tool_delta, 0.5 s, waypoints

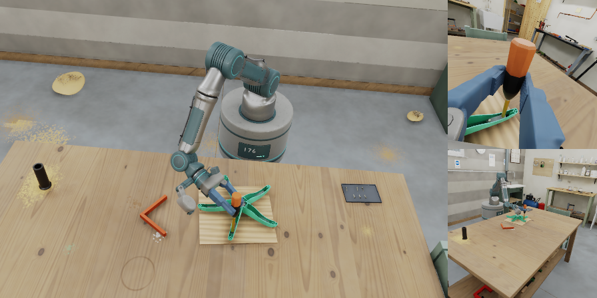R 92 1111 837, 70 25 -66, -69 0 -73, 31. Base. Camera 1283, 4 70 71, 100 -6 0

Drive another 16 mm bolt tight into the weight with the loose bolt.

R498499501500499500491 B500501500
